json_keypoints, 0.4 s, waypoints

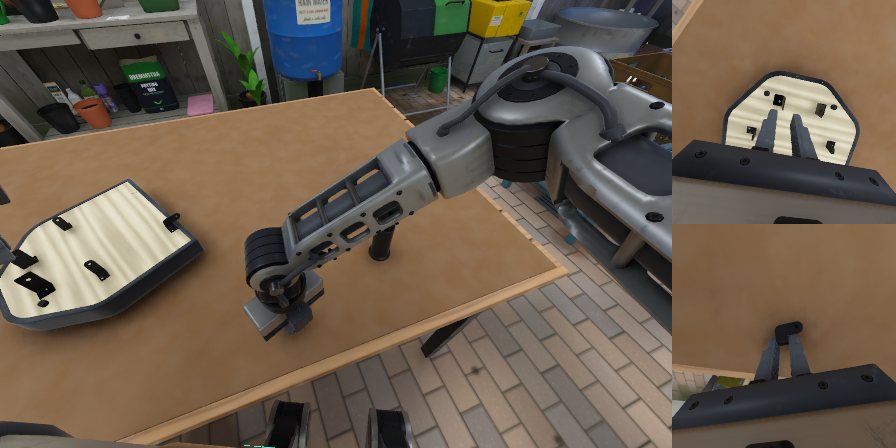R 276 92 17, 0 0 -100, 72 -69 0, 15. L 305 534 158, -20 13 -97, 59 81 -2, 20. Base. Head 4 50. Camera 117 5 488, 64 4 -77, 7 -100 0
{"right": {"points": [276.1, 91.6, 137.5, 263.3, 103.7, 17.5, 288.4, 79.7, 17.4]}, "left": {"points": [328.9, 518.5, 274.3, 316.2, 549.9, 157.5, 292.9, 517.7, 158.1]}, "base": [0.0, 0.0, 0.000], "head": [0.069, 0.873]}

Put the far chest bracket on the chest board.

{"right": {"points": [281.1, 90.8, 166.5, 274.1, 99.3, 46.5, 288.6, 85.5, 46.4]}, "left": {"points": [383.8, 501.4, 294.5, 369.9, 513.3, 174.2, 339.9, 488.3, 181.8]}, "base": [-0.2, 0.0, 0.000], "head": [0.067, 0.873]}
